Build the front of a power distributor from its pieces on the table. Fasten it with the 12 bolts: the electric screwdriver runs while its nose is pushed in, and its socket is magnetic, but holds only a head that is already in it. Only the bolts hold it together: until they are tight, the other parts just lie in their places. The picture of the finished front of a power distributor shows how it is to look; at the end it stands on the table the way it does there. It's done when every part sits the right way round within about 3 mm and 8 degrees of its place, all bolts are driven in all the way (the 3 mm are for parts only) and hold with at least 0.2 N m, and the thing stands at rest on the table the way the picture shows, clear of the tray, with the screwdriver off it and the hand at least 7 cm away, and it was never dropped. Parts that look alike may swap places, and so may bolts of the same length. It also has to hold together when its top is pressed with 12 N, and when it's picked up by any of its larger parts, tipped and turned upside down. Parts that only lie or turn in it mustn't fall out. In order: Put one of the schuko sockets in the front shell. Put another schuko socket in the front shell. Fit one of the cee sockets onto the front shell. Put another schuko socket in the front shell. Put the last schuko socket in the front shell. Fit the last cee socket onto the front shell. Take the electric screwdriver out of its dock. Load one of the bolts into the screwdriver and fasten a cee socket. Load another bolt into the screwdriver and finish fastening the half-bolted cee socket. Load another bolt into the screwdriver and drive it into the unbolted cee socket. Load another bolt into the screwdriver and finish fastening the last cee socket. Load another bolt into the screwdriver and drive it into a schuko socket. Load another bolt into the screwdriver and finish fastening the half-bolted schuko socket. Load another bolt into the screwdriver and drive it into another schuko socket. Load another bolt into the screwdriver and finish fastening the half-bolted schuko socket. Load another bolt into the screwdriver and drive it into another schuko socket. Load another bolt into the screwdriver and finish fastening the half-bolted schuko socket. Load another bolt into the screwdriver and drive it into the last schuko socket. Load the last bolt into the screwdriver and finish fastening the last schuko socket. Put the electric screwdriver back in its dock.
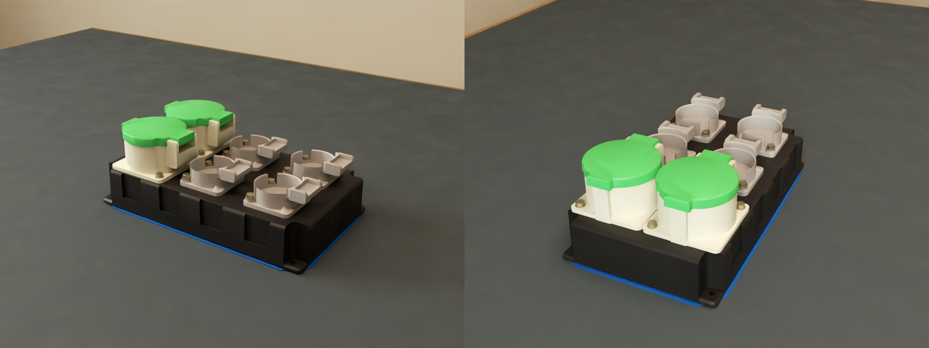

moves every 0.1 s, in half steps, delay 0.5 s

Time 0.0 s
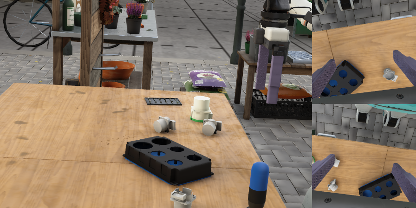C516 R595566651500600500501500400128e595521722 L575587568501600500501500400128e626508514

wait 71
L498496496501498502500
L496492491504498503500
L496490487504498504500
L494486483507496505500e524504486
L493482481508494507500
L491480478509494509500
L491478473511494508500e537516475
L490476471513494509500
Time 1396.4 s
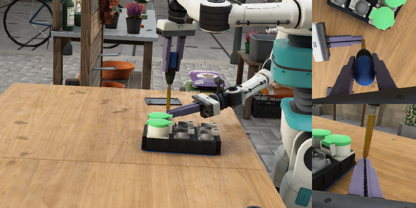C516 R519640689410518461461500592003e628610770 L518600689494599510416500446036e544542610

R500496500 L502498499500570500500
L503498501500568500500
L503500501500568500500
L501498502499570498500
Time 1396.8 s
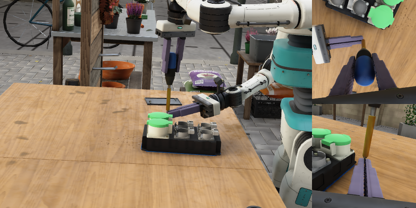C516 R519640689410519461461500592003e628610770 L518601689496599511409500460036e544543610

L501498502500570500500
L500498500500560500500
L502498499500510500500
L502498499500458500500
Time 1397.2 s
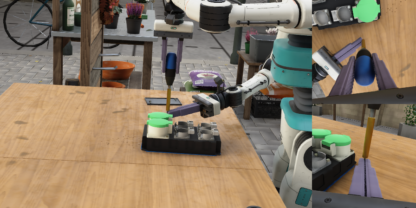C516 R519640689410518461460500592001e628610770 L518601689501599512401500511036e544542610

L502498499500434500500e502496486
L500498500501430497500
L500498500499432498500
L500498500499432498500
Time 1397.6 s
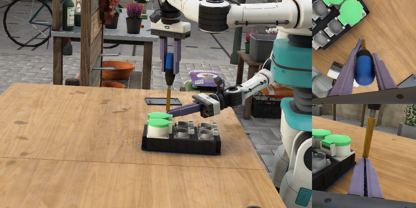C516 R519639689410518461461500592003e628610770 L518601690506599510415500552036e543543613

L500498500499432498500
L502498499501432497500
L502498499501430497500e499496498
R500500500e500500500 L500498500499518498500
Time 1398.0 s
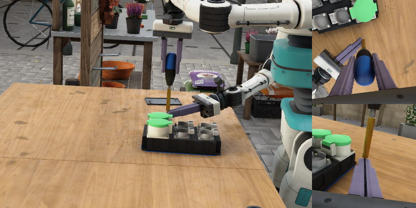C516 R519640689410518461460500592002e628610770 L518601689501599512400500507036e544542611

Le501502502
hold
hold
hold
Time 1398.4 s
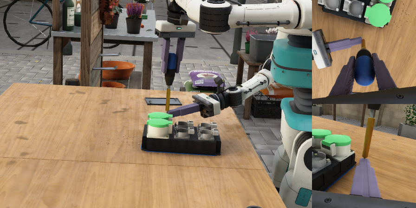C516 R519639689410518461460500592000e628610770 L518601689494599510410499457036e544543610

hold
hold
hold
hold
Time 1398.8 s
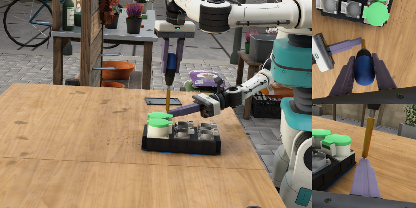C516 R519640689410518461461500592000e628610770 L518601689496599510404500470036e544543611

L500496500
L500490500
L501484502
L500482509503500501500
L498484514503498501500
L496486515
L497488513
L499494507502500499500
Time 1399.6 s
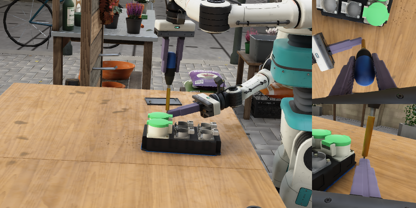C516 R519639689410518461461500592000e628610770 L518600689497599510405500470036e544542611

hold
hold
hold
hold
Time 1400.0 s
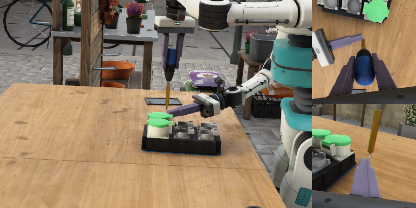C516 R519640689410518461461500592000e628610770 L517597692496599511405500469036e543541612

hold
hold
hold
hold
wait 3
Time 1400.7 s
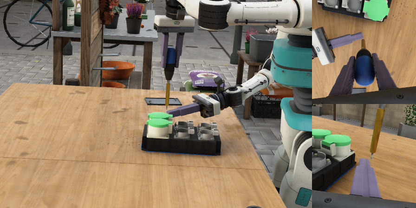C516 R519639689410518461461500592000e628610770 L517597692497599512405500469036e543541613

hold
hold
hold
hold
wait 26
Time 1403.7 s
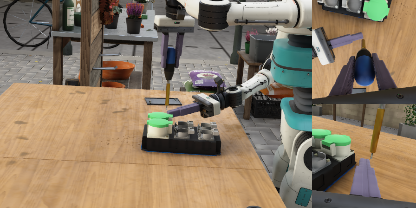C516 R519640689410518461461500592000e628610770 L517597692497599512405500469036e543541613

hold
hold
hold
hold
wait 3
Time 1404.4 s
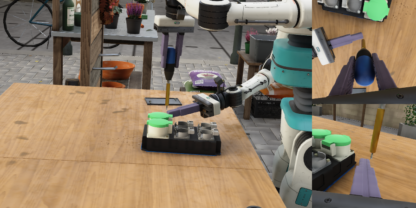C516 R519640689410518461461500592000e628610770 L517597692497599512405500469036e543541613

hold
hold
hold
hold
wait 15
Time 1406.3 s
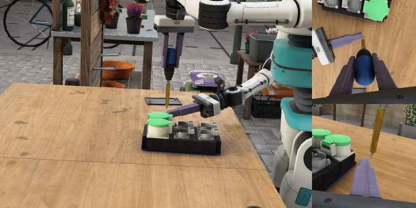C516 R519640689410518461461500592000e628610770 L517597692497599512405500469036e543541613

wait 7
R500500500500500500514
R500500500500500500511
hold
hold
hold
hold
R503498501 L499494498
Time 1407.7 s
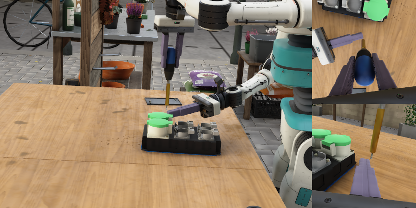C516 R519640689410518461461500592000e628610770 L517597692497599512405500469036e543541613

R509496505 L501488497
R513496513497500495500 L501482488
R516496523495502489500 L503476474502500499500
R511494532489504483500 L502472454503500496500
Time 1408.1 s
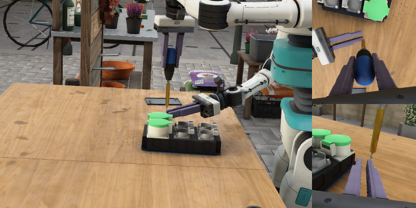C516 R519640689410518461461500592011e628610770 L517597692497599512405500469036e543541613

R509492540486504476500 L502470432504498494500
R503492547484506472505 L501474417505498493500
R502494548485508470500 L501482408507500492500
R502496548484508468500 L502488405507500492500e536500415
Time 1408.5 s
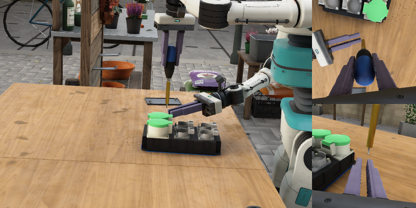C516 R521639691410520461461502592011e629609772 L517595690496599512405500469036e543540612

R502496550484508468500 L502490405507500492500
R502498550484510468497 L502496405505500493500
R502498550484512468500 L502504405505500493500
R502500550485514470500 L500510411505500493500
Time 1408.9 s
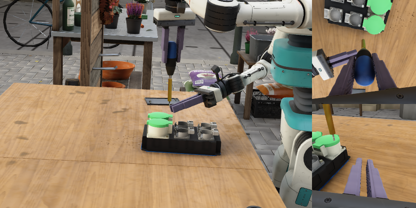C516 R523637700413532462467519592011e628604783 L518589675500599516405506469036e546540599

R502500550487514469500 L500518420505498493500
R502500550489516468500 L500528437504498494500
R505502551489516470500 L500540460
R505504551488516470500 L500544478
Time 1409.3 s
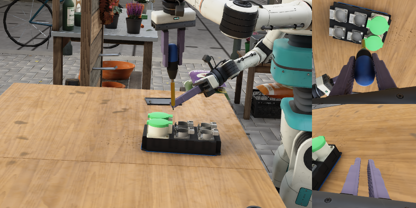C516 R523636711420548463480537591016e622595794 L518588654506598521406512469036e555541581

R503504552489518470500 L502542490500500500500
R503502552489520470500 L502532499
R505504551492520470500 L501520502
R505504551492520470500 L501508502
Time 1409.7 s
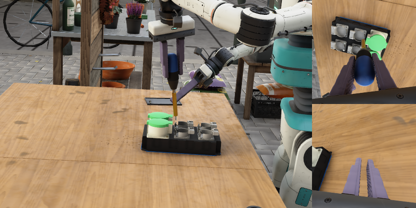C516 R524636722429562466500548588013e618585802 L518594638510596525407518469036e564543570

R505506551492520470500
R505506551495522471500
R505506551495524471500 L500498500
R505504551496524473500
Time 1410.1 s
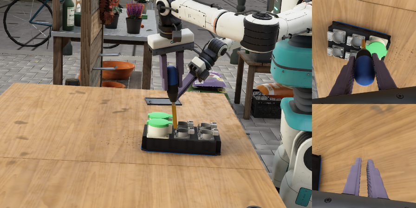C516 R525637734440574470524553582013e617577807 L518602636510596525407518469036e566547568

R505506551497522472500
R505508551499524471500
R505508551500526473500
R506508553501526475500
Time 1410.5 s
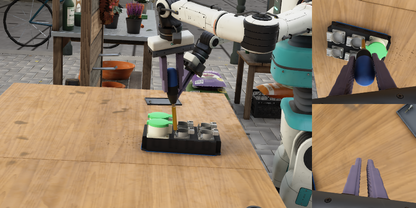C516 R526638745453584474548549573013e615572810 L518603637510596525407518469036e566547568

R506508553501526475500
R506510553503526474500
R504510554503526474500
R503512552505526475500
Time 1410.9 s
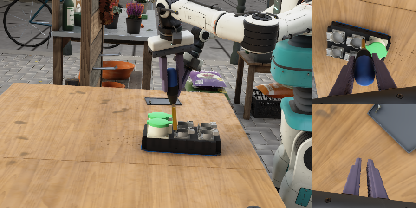C516 R527640756468592479569538561013e612570810 L518603637510596525407518469036e566547568

R506512553506526477500
R508512552508526476500
R506514553509528478500
R504514549510526479500
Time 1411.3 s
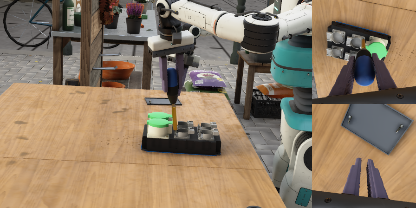C516 R528642768483597485586522546013e608569809 L518603637510596525407518469036e566547568

R508514547510524479500
R506512539509520482500
R502508526507514488500
R501504515504508496500
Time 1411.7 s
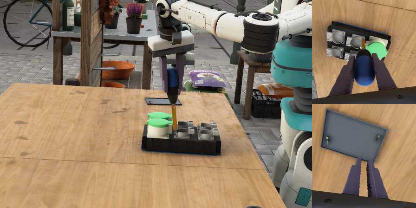C516 R529644779499600491596504528013e603569806 L518603637510596525407518469036e566547568

hold
R502500504502500499500
hold
R500500500500500500500
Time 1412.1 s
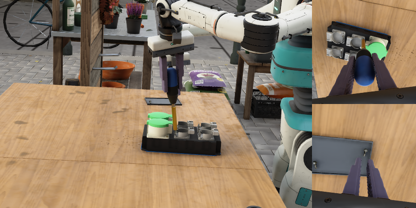C516 R530647788512599496599489511013e596570802 L518603637510596525407518469036e566547568

R500500500
hold
hold
hold
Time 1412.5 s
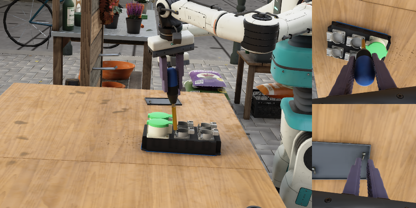C516 R531648790513599498599487509013e595570802 L518603637510596525407518469036e566547568

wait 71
R500504500 L500500500
R500510500500498500500 L502504499501502497500
R502518499500496500500 L502506499
R501524497500496500500 L500504500500500500500
R501524497 L500502500
R500518500
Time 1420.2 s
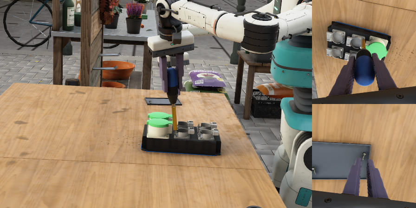C516 R530648790513599498599487509013e595570801 L518603637510596525407518469036e566547568

R498512501 L499500498
R498506501
R500504500500500500487
L500498500498500501500
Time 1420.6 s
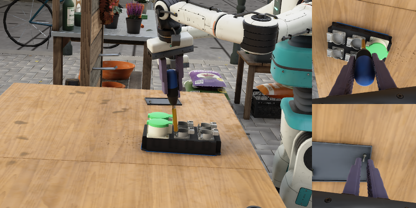C516 R531651790513599498599487511013e595571801 L518604637511596525407519470036e566548569

L505496506495500507500e501490497
L516494514487502513500
L524496522482502518500
L527500522483502520500
